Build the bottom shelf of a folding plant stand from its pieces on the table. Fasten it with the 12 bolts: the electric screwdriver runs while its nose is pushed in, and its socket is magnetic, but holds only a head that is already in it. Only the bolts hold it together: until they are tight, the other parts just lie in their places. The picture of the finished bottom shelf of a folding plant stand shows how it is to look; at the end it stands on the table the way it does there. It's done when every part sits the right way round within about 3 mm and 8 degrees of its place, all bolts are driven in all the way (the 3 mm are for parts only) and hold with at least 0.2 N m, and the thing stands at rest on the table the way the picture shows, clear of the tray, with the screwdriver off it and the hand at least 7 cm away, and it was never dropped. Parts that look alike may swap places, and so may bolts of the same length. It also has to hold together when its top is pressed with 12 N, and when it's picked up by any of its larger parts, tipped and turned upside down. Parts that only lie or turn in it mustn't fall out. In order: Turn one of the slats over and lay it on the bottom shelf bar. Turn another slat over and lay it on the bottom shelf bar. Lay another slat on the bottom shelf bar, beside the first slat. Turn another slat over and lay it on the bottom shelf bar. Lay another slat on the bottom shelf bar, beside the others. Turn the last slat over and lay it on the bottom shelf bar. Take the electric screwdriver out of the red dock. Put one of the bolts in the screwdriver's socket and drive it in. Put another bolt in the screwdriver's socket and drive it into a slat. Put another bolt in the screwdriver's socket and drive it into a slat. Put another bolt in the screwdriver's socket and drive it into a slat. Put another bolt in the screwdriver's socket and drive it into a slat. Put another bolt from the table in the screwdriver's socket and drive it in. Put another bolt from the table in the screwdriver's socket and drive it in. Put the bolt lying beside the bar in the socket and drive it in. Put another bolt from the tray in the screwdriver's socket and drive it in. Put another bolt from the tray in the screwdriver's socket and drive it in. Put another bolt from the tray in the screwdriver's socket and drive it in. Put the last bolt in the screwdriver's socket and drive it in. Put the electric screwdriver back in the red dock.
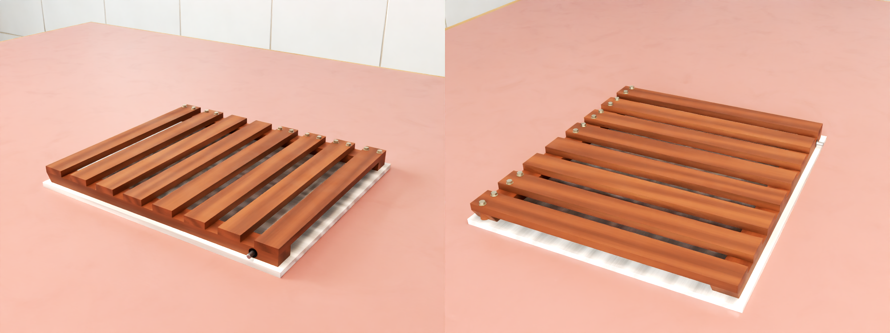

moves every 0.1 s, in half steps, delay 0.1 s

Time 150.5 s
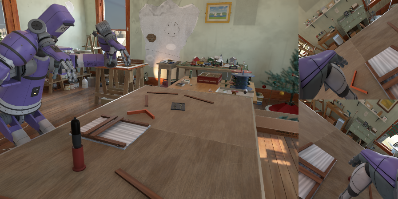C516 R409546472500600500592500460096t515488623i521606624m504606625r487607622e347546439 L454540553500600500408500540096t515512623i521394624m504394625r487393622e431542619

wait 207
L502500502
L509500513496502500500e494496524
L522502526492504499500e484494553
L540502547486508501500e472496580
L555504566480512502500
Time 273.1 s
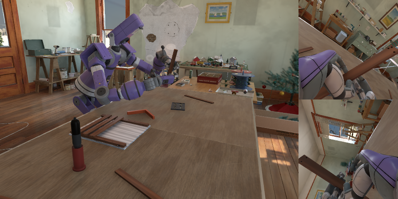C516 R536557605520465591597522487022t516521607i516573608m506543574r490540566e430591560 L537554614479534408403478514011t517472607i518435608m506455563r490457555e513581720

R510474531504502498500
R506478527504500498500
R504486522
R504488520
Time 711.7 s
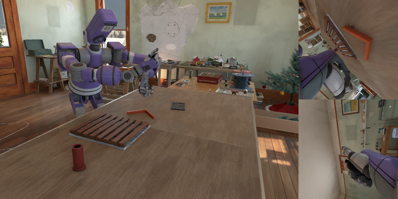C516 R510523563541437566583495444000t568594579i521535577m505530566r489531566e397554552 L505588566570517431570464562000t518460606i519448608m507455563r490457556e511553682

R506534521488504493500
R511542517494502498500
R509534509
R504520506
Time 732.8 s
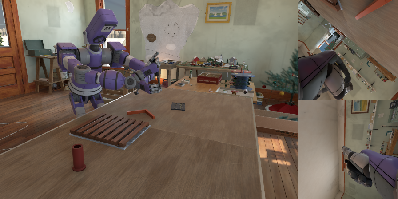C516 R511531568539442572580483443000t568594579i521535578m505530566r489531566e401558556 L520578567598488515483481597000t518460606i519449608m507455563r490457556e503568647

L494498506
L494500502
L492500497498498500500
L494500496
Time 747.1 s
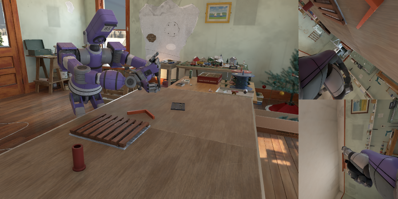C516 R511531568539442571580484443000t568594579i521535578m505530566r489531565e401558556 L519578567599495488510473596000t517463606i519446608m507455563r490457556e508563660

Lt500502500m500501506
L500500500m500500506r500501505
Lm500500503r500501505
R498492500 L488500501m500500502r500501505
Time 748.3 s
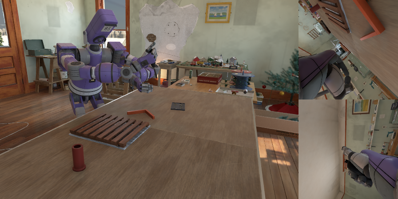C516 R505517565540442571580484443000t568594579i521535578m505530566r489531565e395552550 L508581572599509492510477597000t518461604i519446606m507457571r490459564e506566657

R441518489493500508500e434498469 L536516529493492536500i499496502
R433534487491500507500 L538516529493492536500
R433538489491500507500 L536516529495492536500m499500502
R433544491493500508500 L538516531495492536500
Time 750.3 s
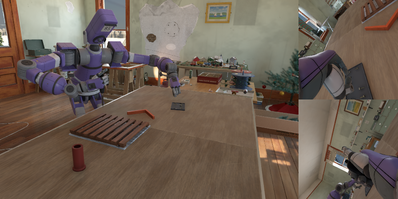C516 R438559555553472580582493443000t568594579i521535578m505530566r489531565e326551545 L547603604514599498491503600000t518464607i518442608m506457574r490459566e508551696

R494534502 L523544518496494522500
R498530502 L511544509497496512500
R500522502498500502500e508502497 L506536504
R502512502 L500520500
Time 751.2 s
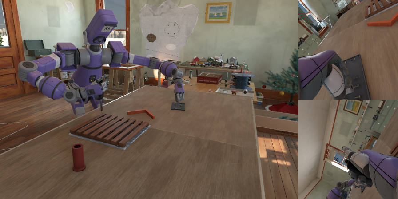C516 R437567555553473580582493443000t568594579i521535578m505530566r489531565e327553545 L551614607501600497487504599000t518464607i518442608m506457574r490459566e508556693

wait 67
R500500500500502500500 L496504500500502500500
R500500498 L488512497502506500500e500496496
R500500498500504500500 L482520495504508500500
R502502500500506500500 L480522494504508500500
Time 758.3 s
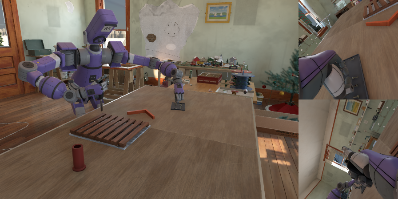C516 R437566555554472580582493443000t567594579i521535578m505530566r489531565e327553545 L550615607500600497489503599000t518464607i518442608m506457574r490459566e508555693

L482524497504506502500
R500498502498500500500 L490516497502504500500
R500500502498498500500 L496512500
R500502500500496500500 L498510500
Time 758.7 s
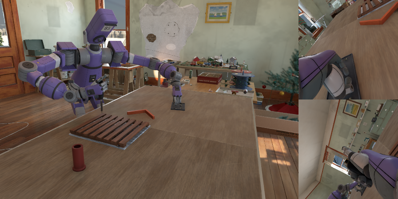C516 R437567555556472578580493441000t567594579i521535578m505530566r489531565e326553545 L547620607500600500493500600000t518464607i518442608m506457574r490459566e508557691

L500506500
R500500502500498500500
R500500502498498500500
R498502502498496500500
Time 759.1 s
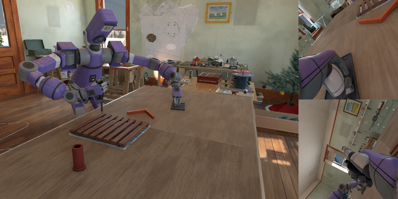C516 R437567555554471579581493442000t567594579i521535578m505530566r489531565e327553545 L546621606500600500494500600000t518464607i518442608m506457574r490459566e508557691

L500502500
R500500500
hold
hold
hold
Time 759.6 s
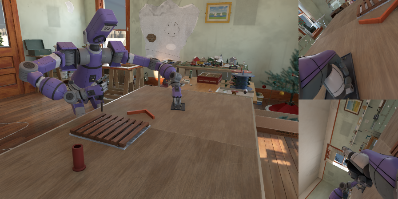C516 R437568555552472580582493444000t567594579i521535578m505530566r489531565e328553545 L546621607500600500493500600000t518464607i519442608m506457574r490459566e508557691

Li500499501
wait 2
R500500500 L500500500
hold
R500502500 Lt500495500i500504501
L500500500i500505500
hold
L500500502t500496500i501504500
Lt500500499i500502499
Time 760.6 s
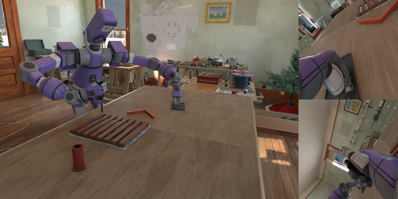C516 R437568555552472580582493444000t567594579i521535578m505530566r489531565e328554545 L546621606500600500494500600000t518460607i519445608m506457574r490459566e508557691

Lt500498498i501504498m500500498r500500498
Lt500495496i501506496m501500497r500500497
hold
Lm500500497r500500497
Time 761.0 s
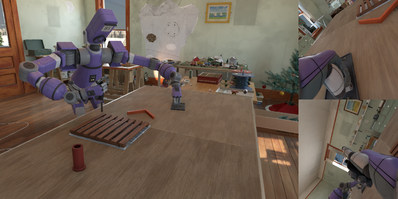C516 R437568555552472580582493444000t567594579i521535578m505530566r489531565e328554545 L546621607500600500494500600000t518460606i519447608m506457573r490459564e508557691

Lm500500497r500500497
Lm500500497
Lm500500497r500499497
Lm500500497
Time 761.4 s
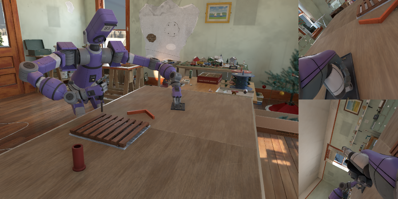C516 R437568555552472580582493444000t567594579i521535578m505530566r489531565e328554545 L546621607500600500494500600000t518460606i519447608m507457569r490459561e508557691

Lm500500497r500499497
L500498500m500500497r500499497
L500496500
L502490500t501495497m500499498r500499498
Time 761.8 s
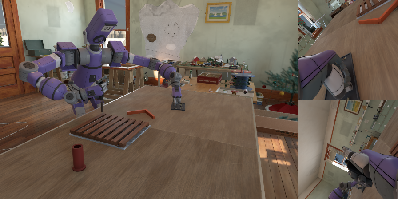C516 R437568555552472580582493444000t567594579i521535578m505530566r489531565e328554545 L546621607500600500494500600000t518460606i519447608m507457565r490458557e508557691

L500482500
L500478500
L500476500m500499499
L500482498
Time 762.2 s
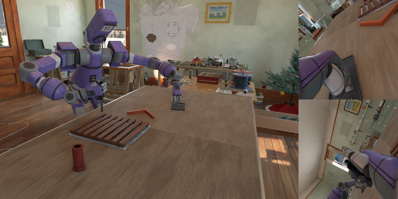C516 R437568555552472580582493444000t567594579i521535578m505530566r489531565e328554545 L547617607500600500493500600000t518460606i519447608m507456563r490457556e508556692

hold
L500498500
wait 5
Lt502491495i502509495m500500501r500500501
Lt502486491i503513491
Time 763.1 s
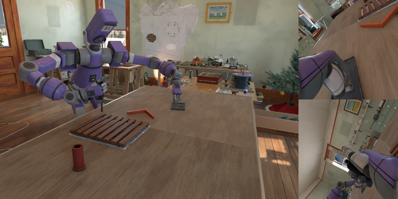C516 R437568555552472580582493444000t567594579i521535578m505530566r489531565e328554545 L547615607500600500494500600000t518460606i519447608m507455563r490457556e508555692

Lt502484490i503514490
Li503515490
Lt503484490m500500499r500500499
Li503515489
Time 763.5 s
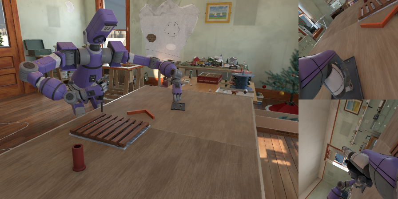C516 R437568555552472580582493444000t567594579i521535578m505530566r489531565e328554545 L547615607500600500494500600000t518459606i519447608m507455564r490457557e508555692

hold
hold
hold
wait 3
L500496500
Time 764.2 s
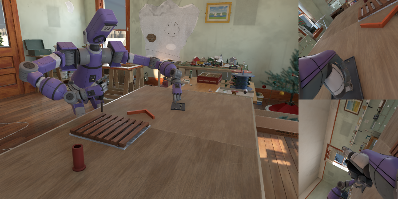C516 R437568555552472580582493444000t567594579i521535578m505530566r489531565e328554545 L547615607500600500494500600000t518459607i519447608m507455563r490457556e508555692

R502502502 L500484500
R502506502 L496472498500502500500
R500510500 L487462491497510492500
R500510500 L479462484493520483500
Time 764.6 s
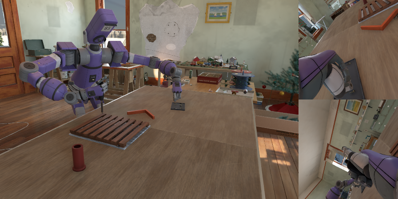C516 R437569555552472580582493444000t567594579i521535578m505530566r489531565e328554545 L546611606501600499495501600000t518459607i519447608m507455563r490457556e508554692

R500512500 L471470480492526479500
R500514500 L468482477492528479500
R500516500 L468490477492528479500
R498516498 L470490478492528479500
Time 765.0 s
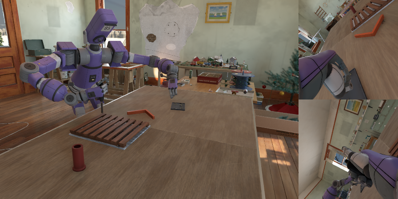C516 R437570555552472581582492444000t567594579i521535578m505530566r489531565e329555545 L541605602514599493512505599000t518459607i519447608m507455563r490457556e508553695

L470488478492528477500
L470488476490528477500
R500512498 L470490476490528479500
L472490478492528479500
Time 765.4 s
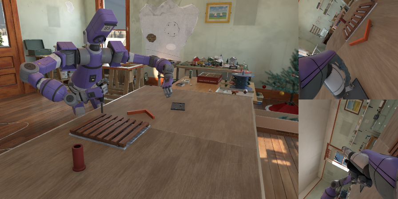C516 R437571555552473581582492444000t568594579i521535578m505530566r489531565e329555545 L535603597528594482534508594000t518459607i519447608m507455563r490457556e508553696

R500512498 L472488478492528477500
L470488476490528477500
L470488476490528479500
R500512498 L470490476492528479500e502498494
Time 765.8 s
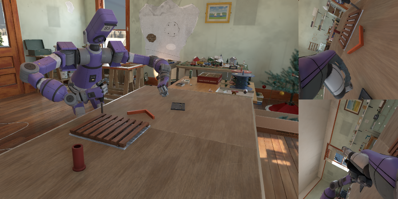C516 R437571555552473581582492444000t568594579i521535578m505530566r489531565e329555545 L528600591539586467556507583000t518459607i519447608m507455563r490457556e507553696

L470490476492528477500
R498512498 L472490476492528477500
L472490476492528479500
L472490478490528479500
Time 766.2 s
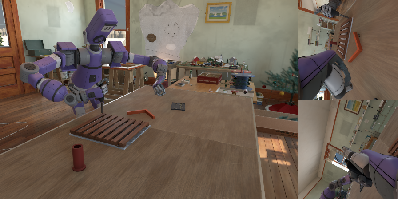C516 R437571555552473581582492444000t568594579i521535578m505530566r489531565e329555545 L522597585544577453572500569000t518459607i519447608m507455563r490457556e508553695

L472490478490528479500
L472490476492528477500
L474490478492528477500
L474490478490528477500
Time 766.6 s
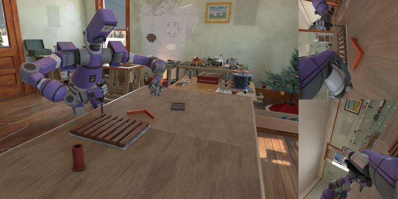C516 R437571555552473581582492444000t568594579i521535578m505530566r489531565e329555545 L517595581545567441583493555000t518459607i519447608m507455563r490457556e508555693

R498512498 L474490478492528479500
L474490478492528479500
R500512498 L476490478492528477500
L476492478492526479500
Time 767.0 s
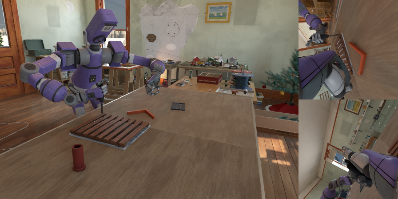C516 R437572555552473581582492444000t568594579i521535578m505530566r489531565e329555545 L510591575540554426592480535000t518459607i519447608m507455563r490457556e508557690

L481494483493520483500
R500512498 L487496487495514488500
L492498493
R500512498 L498500498500502500500
